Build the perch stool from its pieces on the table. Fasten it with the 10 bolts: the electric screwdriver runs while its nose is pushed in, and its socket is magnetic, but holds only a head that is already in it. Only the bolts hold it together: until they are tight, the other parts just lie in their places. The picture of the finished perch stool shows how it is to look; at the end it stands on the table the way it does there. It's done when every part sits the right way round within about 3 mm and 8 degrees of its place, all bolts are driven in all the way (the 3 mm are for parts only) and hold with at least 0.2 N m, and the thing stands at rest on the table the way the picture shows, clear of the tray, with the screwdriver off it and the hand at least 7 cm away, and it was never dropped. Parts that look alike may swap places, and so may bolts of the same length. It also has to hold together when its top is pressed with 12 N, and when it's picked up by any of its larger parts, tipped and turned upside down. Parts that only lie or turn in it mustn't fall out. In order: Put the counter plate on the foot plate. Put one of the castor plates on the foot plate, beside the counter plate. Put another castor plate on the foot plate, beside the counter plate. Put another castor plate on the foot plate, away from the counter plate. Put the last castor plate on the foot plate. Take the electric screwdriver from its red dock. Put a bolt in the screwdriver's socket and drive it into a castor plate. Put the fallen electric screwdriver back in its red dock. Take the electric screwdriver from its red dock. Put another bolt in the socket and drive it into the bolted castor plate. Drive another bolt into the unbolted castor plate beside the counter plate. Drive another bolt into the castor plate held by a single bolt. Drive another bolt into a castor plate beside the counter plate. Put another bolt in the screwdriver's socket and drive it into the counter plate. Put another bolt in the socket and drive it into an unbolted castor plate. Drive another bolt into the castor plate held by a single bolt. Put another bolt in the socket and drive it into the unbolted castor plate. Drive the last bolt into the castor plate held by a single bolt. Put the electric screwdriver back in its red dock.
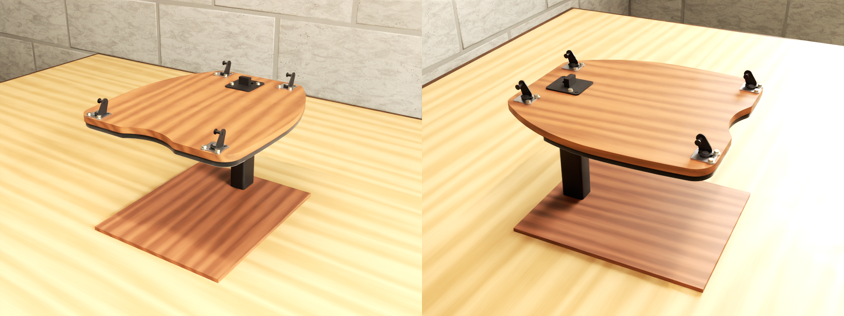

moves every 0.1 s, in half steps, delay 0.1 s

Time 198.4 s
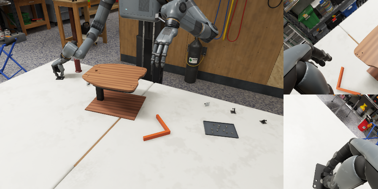C532 R361653551500600500404500526000t517535624i524556625m506544575r487540567e416591629 L519580460499600501546500589096t517513622i529394623m506393625r482393621e592571536

Rt501508498i500494498m500500497
Rm500500497r500500497
Rm500500497r500500497
Rm500500497
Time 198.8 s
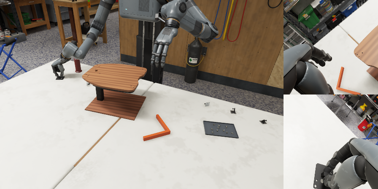C532 R361653551500600500404500526000t516537623i524556625m506544571r487541563e416591630 L519580460499600501546500589096t517513622i529394623m506393625r482393621e592571536

Rm500500497r500500497
Rm500500497
Rm500500497r500501498
Rr500501498
